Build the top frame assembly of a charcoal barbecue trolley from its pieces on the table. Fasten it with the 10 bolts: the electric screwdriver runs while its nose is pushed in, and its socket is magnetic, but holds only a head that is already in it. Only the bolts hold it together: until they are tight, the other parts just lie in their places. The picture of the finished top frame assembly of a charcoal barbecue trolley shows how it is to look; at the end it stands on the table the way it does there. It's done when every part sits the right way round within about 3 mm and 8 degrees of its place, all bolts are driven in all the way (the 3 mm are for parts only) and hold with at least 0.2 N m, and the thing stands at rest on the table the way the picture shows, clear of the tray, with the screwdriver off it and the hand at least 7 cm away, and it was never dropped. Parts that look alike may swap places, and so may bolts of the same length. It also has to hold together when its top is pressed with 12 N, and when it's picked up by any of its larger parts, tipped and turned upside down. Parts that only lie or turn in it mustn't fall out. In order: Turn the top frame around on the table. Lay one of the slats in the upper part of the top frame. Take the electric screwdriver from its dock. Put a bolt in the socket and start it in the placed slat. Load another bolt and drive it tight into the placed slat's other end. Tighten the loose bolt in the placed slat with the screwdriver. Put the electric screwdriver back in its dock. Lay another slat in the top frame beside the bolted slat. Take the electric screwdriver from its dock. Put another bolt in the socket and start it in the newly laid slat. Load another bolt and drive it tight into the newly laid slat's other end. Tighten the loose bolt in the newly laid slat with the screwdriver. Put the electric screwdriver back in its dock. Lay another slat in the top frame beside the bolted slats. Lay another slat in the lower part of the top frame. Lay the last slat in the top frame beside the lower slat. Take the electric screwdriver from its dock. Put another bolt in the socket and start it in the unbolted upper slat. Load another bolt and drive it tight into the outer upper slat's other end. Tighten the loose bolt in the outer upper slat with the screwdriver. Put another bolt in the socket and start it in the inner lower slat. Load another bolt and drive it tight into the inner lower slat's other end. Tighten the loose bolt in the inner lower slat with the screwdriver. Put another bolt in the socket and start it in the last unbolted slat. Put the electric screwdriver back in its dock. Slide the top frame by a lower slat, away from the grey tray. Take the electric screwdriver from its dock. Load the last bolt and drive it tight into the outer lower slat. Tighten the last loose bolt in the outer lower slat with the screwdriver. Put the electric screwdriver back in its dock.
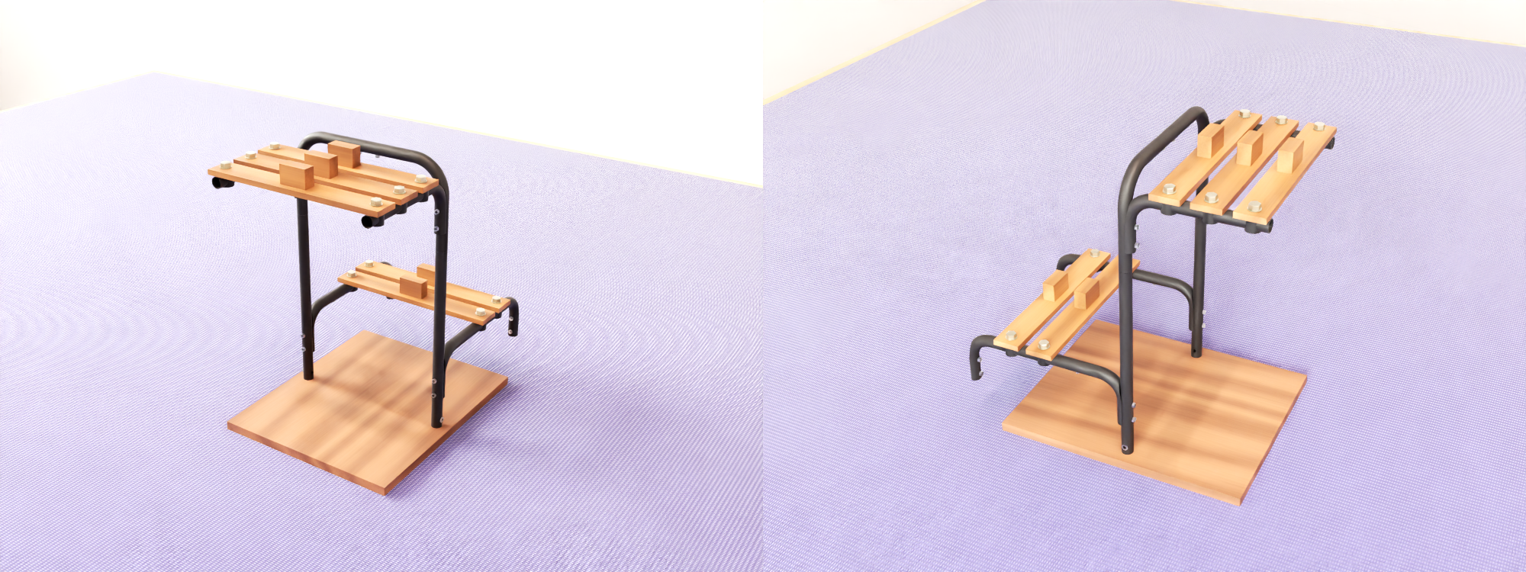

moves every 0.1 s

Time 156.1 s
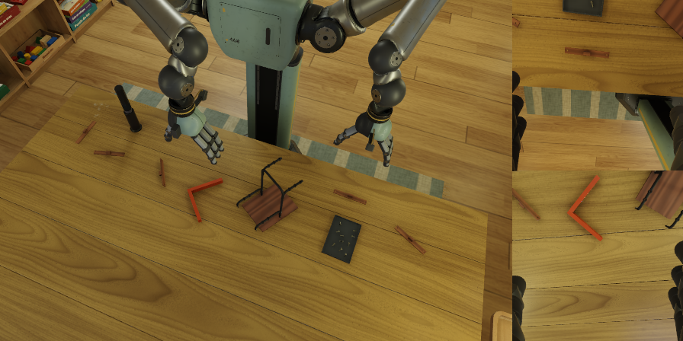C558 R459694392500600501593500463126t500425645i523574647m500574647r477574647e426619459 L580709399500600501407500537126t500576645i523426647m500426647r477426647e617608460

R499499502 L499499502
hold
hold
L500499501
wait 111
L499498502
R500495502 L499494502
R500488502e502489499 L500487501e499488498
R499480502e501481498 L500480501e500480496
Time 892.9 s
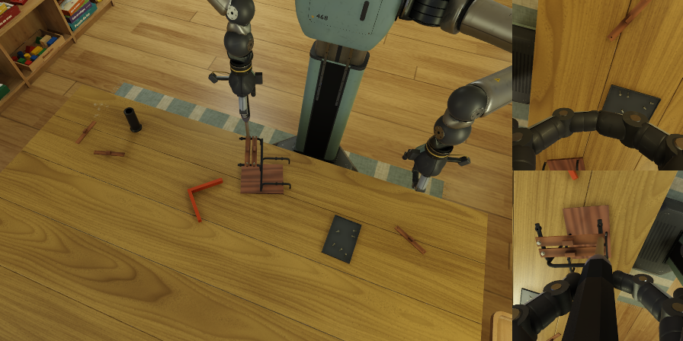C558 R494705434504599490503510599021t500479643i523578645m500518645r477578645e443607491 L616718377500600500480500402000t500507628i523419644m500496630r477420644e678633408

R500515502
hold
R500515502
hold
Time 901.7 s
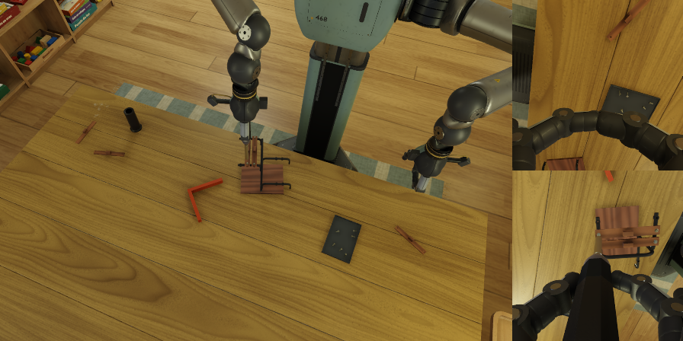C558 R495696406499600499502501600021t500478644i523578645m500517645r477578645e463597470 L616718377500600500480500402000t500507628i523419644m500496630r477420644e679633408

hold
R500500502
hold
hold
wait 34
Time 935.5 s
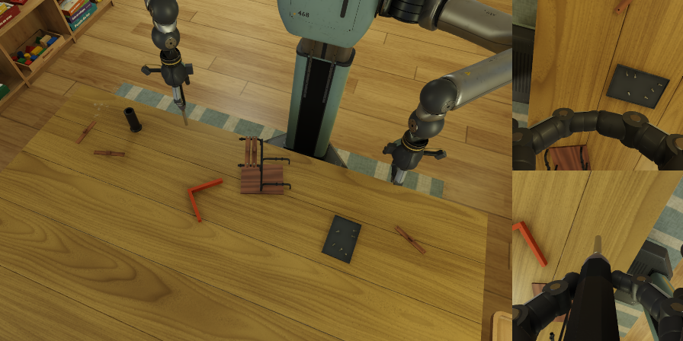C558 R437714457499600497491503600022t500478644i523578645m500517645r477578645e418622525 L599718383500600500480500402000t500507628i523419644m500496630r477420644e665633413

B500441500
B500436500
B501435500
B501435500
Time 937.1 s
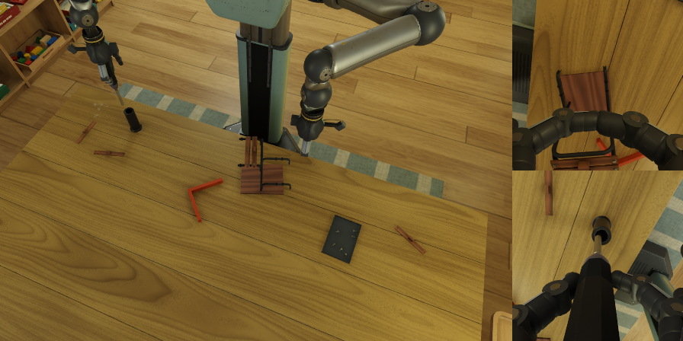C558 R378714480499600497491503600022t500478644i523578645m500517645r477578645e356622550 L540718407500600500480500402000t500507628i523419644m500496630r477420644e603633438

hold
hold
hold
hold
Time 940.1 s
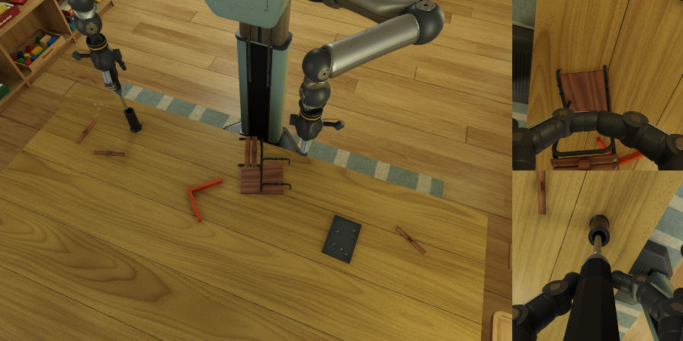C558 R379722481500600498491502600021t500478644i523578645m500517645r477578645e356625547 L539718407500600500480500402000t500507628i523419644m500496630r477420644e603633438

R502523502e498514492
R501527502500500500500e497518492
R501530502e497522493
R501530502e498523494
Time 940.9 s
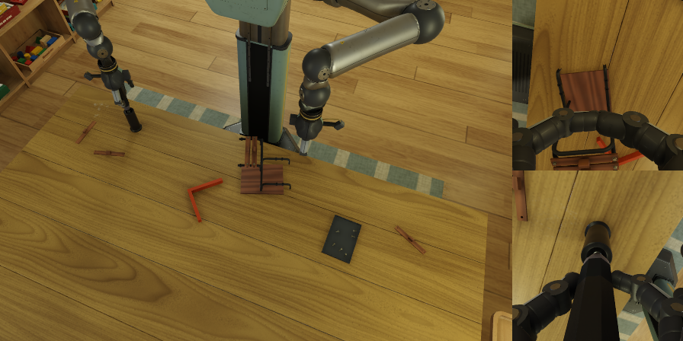C558 R380744481501600499491501600021t500478644i523578645m500517645r477578645e354639543 L539718407500600500480500402000t500507628i523419644m500496630r477420644e603632438

hold
hold
hold
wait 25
R501499501
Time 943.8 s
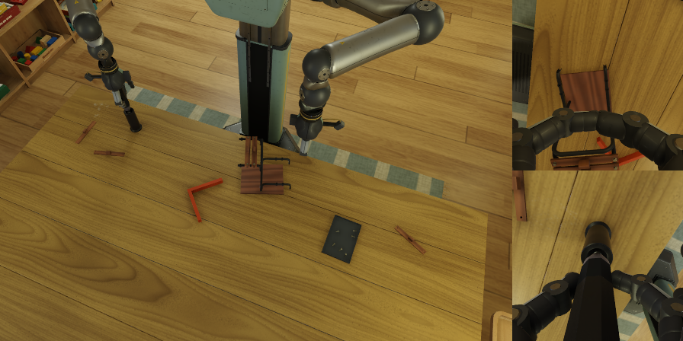C558 R380744481500600498491502600021t500478644i523578645m500517645r477578645e354639543 L539718407500600500480500402000t500507628i523419644m500496630r477420644e603633438

R501500501
R501501500
R500503500
R500504501
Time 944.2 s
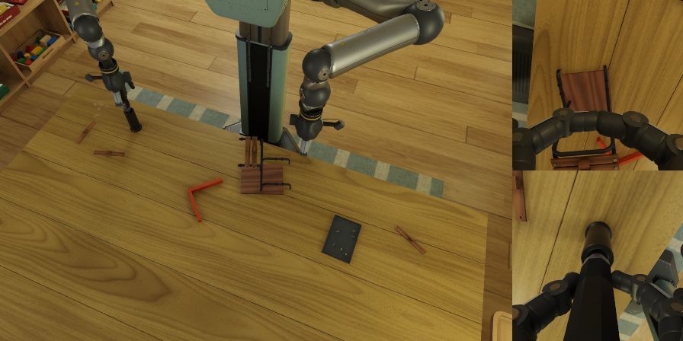C558 R380745481500600498491502600021t500478644i523578645m500517645r477578645e354640543 L539718407500600500480500402000t500507628i523419644m500496630r477420644e603633438

R501504501
R501503501e500507498
R501502501
R501501502
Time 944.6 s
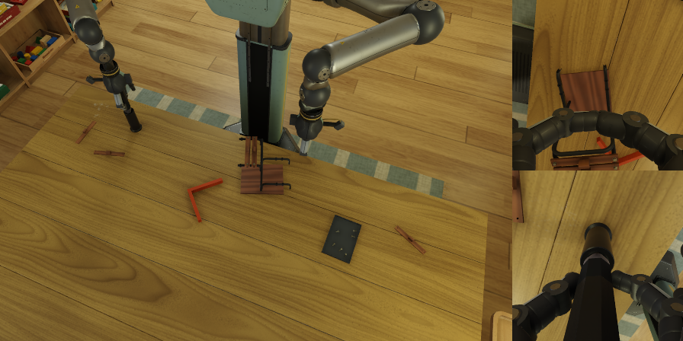C558 R380747481501600499491502600021t500478644i523578645m500517645r477578645e354642543 L539718407500600500480500402000t500507628i523419644m500496630r477420644e603632438

R501500501
hold
hold
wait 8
R501499501
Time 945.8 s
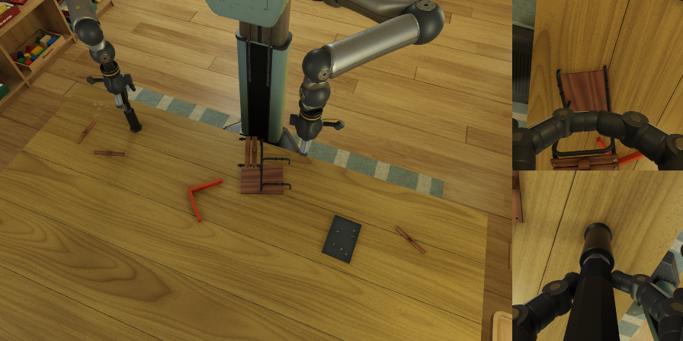C558 R380748481500600498491502600021t500478644i523578645m500517645r477578645e354642543 L539718407500600500480500402000t500507628i523419644m500496630r477420644e603632438

R501500501
hold
R500500501
hold
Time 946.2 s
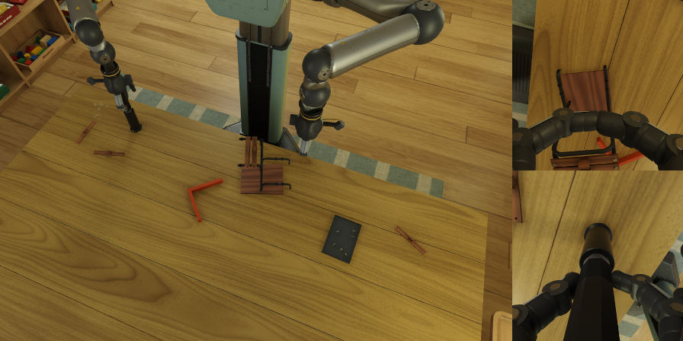C558 R380748481501600498491502600021t500478644i523578645m500517645r477578645e354642542 L539718407500600500480500402000t500507628i523419644m500496630r477420644e603632438

hold
R500499501
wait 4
Re500517504
Le498500499
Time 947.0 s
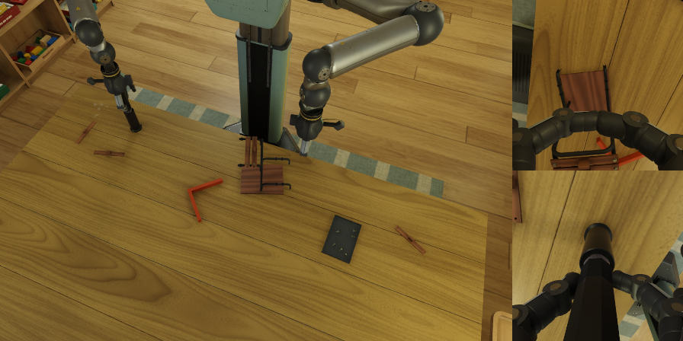C558 R380749481501600498491502600021t500478644i523578645m500517645r477578645e354645543 L540719407500600500480500402000t500507628i523419644m500496630r477420644e603633438

Re500506500
hold
R501500501
hold
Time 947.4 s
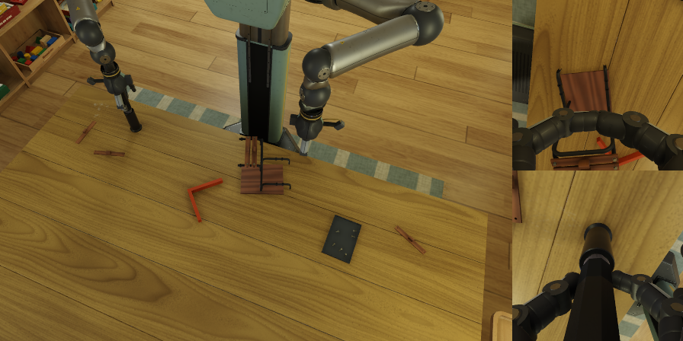C558 R380748481501600498491502600021t500478644i523578645m500517645r477578645e353647544 L539718407500600500480500402000t500507628i523419644m500496630r477420644e603633438

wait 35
Rt500515495m500478491
Rt500511496i500499500m500484494
R500500500501500500500t500505498m500492497
Rt500501500i500501500m500499500
R501499501t500500499i500501500m500500499
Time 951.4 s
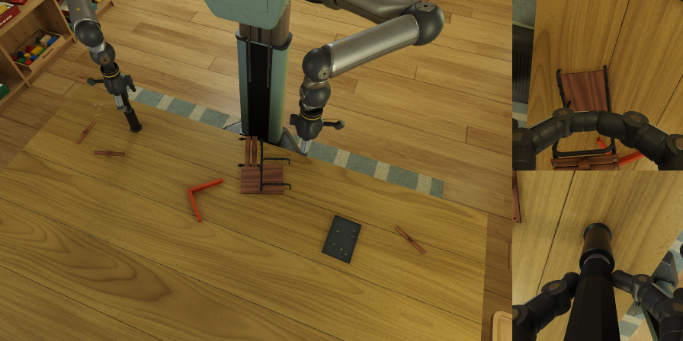C558 R380748481501600499491501600024t500477644i523578645m500519646r477578645e354646543 L539718407500600500480500402000t500507628i523419644m500496630r477420644e603633438

Rt500501500m500499500
R500494501t500500499m500499500
R500486501
R500475501t500496500m500503500
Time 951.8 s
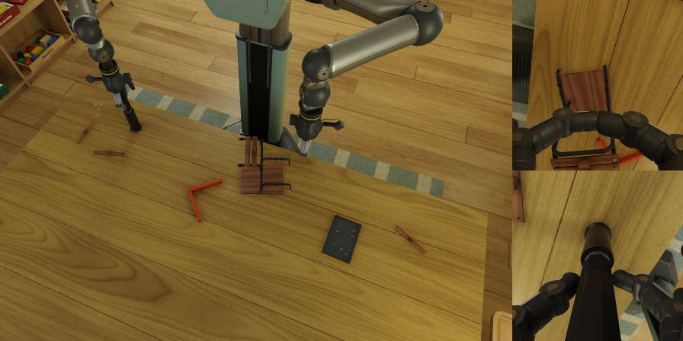C558 R380745481501600499491501600027t500476644i523578645m500520646r477578645e353646544 L539718407500600500480500402000t500507628i523419644m500496630r477420644e603633438

R500465501t500495501i500510495m500505500r500510495
R500457500m500506500e500481502
R500453500501500501500i500512493m500503500r500515492e502473500 Le498498499
R499457501t500496500i500510493m500504500r500514491e503471500
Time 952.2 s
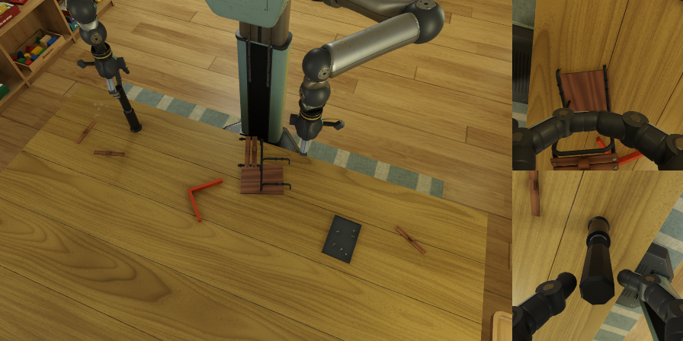C558 R379727481500600499491501600036t500472645i523590639m500525646r477592638e354638546 L539718407500600500480500402000t500507628i523419644m500496630r477420644e603632438

R499460502t500497500i500509493m500502500r500511492e504475503
R499468501t500496500i500509493m500504500e503478501
R498479501t500493500i500508493m500507500
R498489501t500491500i500506495m500510500r500504497
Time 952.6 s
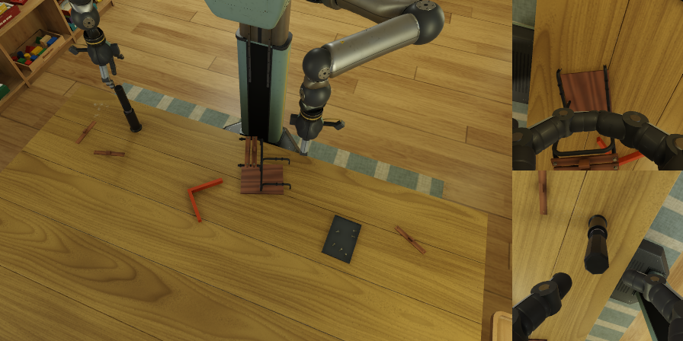C558 R379715481500600500491500600047t500466645i523600631m500531646r477597634e355629548 L540718407500600500480500402000t500507628i523419644m500496630r477420644e603633438

Rt500489500m500511500
Rt500490500m500510500r500504496
R501499500r500503497
hold
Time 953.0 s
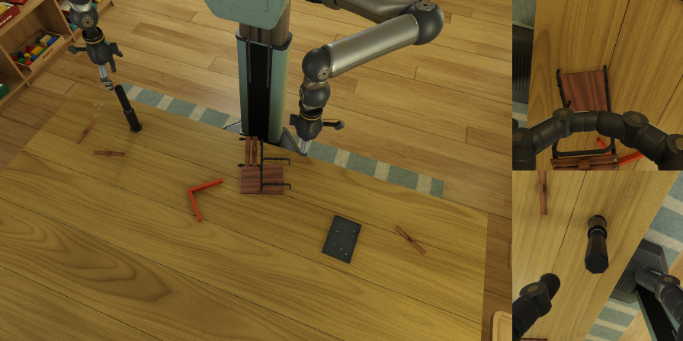C558 R379714481500600500491500600068t500456645i523603629m500542646r477601630e355629548 L539718407500600500480500402000t500507628i523419644m500496630r477420644e603633438

hold
Rr500501499
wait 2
R500500501
Re501494498 L500500501
R501500501 Le498495498
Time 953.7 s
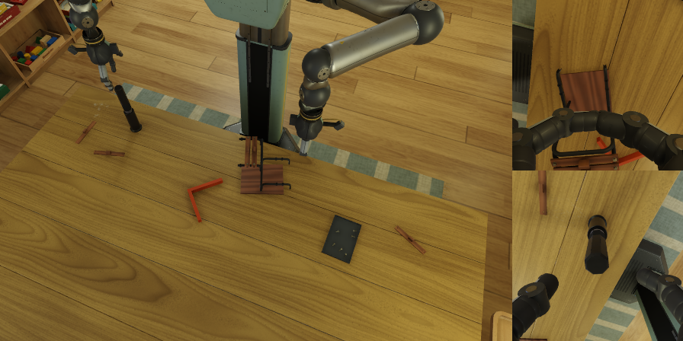C558 R378715481500600500491500600070t500455645i523603629m500542646r477602629e355628548 L539718407500600500480500402000t500507628i523419644m500496630r477420644e603633438

R501499501 L501500501e498491497
Le498490497
Le498490497
L500499501
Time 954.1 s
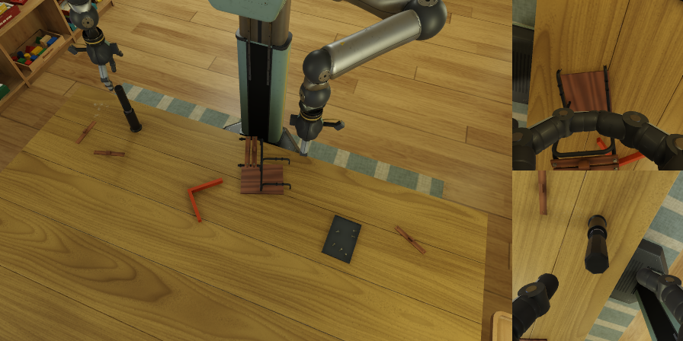C558 R379714481500600500491500600070t500455645i523603629m500542646r477602629e355623547 L539718407500600500480500402000t500507628i523419644m500496630r477420644e602629438

R500498501 L500498501e498494498
hold
hold
R501500502
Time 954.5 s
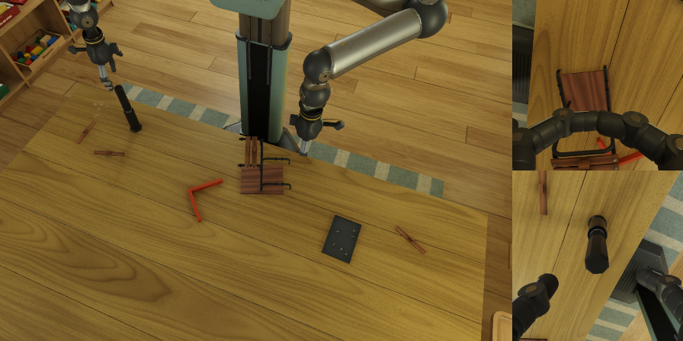C558 R379714481500600500491500600070t500455645i523603629m500542646r477602629e355621546 L539718407500600500480500402000t500507628i523419644m500496630r477420644e602627437

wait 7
Rt500497501m500503501
Rt500489503m500512503
Rt500479502m500522502
Rt500477500m500522500
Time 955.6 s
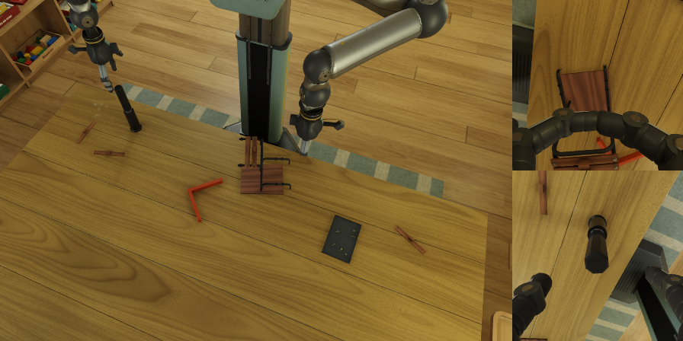C558 R379714481500600500491500600092t500445647i523603629m500555649r477602629e355621547 L539718407500600500480500402000t500507628i523419644m500496630r477420644e602627437

Rt500480498m500519498
Rt500488498m500511498
Rt500493499
Rt500497499
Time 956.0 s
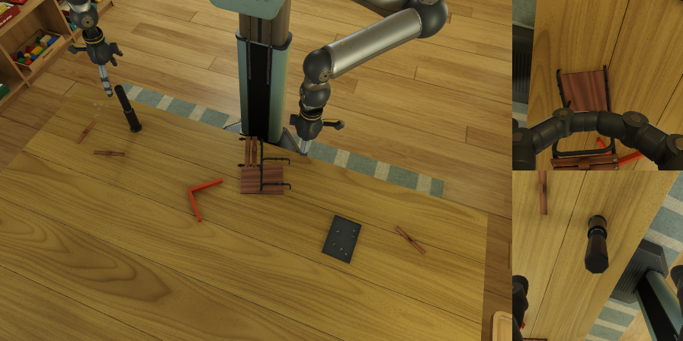C558 R379714481500600500491500600126t500426646i523603629m500573647r477602629e355621547 L539718407500600500480500402000t500507628i523419644m500496630r477420644e602627437

hold
hold
hold
hold
hold
Rt500499500
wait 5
R500500501t500502500m500499500
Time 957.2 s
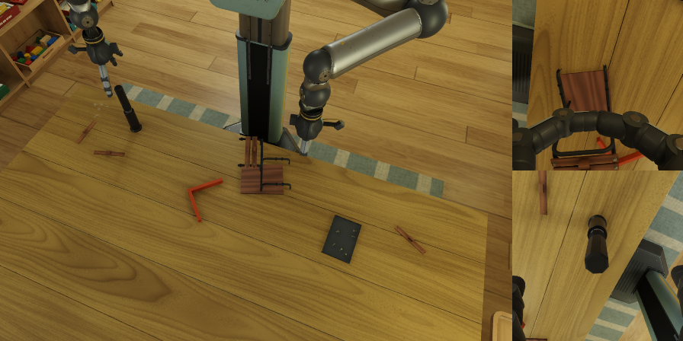C558 R379714481500600500491500600126t500424645i523603629m500574647r477602629e355621547 L539718407500600500480500402000t500507628i523419644m500496630r477420644e602627437

R498502501500501500500t500504502i500499501m500495502r500499501
R495505500500502499500t500508503i500495505m500488504r500496504
R490511500500503499500t500515504i500494505m500476505r500494505
R485516499499504499500t500515504i500494505m500476504r500494505
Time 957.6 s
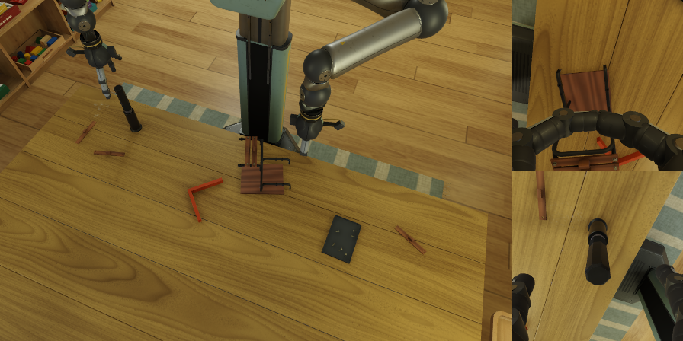C558 R375718481501600500494500600104t500435649i523598633m500556652r477598633e354623547 L539718407500600500480500402000t500507628i523419644m500496630r477420644e602627437

R481520498499505498500t500518504i500494505m500472502r500494505
R478522498499506498500t500513501i500494505m500482499r500494505
R478523498499506498500t500512500i500493505m500486498r500493505
R478523498499506498500t500509498i500494504m500493497r500493505
